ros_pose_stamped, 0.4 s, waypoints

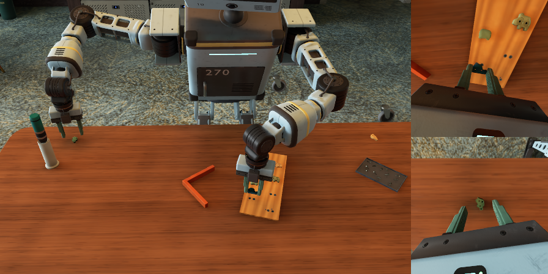R 249 -626 36, 0 0 -100, -22 97 0, 58. L 578 45 50, 0 0 -100, 30 95 0, 32. Base. Camera 1353 -120 893, -78 1 -63, 2 100 0
right_pose: {position: {x: 0.2487, y: -0.6264, z: 0.0360}, orientation: {x: -0.113, y: 0.994, z: 0.002, w: 0.000}}
right_gripper: {position: 0.0577}
left_pose: {position: {x: 0.5777, y: 0.0450, z: 0.0501}, orientation: {x: 0.153, y: 0.988, z: 0.000, w: 0.000}}
left_gripper: {position: 0.0318}
base: {forward: 0.0000, left: 0.0000, turn_left: 0.000}

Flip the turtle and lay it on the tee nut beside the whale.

right_pose: {position: {x: 0.2487, y: -0.6244, z: 0.0152}, orientation: {x: -0.095, y: 0.995, z: -0.001, w: -0.001}}
right_gripper: {position: 0.0318}
left_pose: {position: {x: 0.5787, y: 0.0461, z: 0.0299}, orientation: {x: 0.157, y: 0.988, z: 0.000, w: 0.000}}
left_gripper: {position: 0.0239}
base: {forward: 0.0000, left: 0.0001, turn_left: 0.000}
